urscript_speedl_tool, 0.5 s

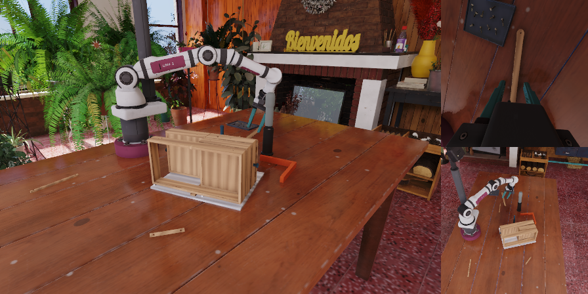R 150 346 1141, -26 94 23, 85 34 -41, 40. Camera 395, 0 36 93, 100 1 0

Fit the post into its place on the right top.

speedl(in_tool([-0.006, 0.000, 0.037, 0.01, -0.16, 0.03]), a=5)
rq_move(182)
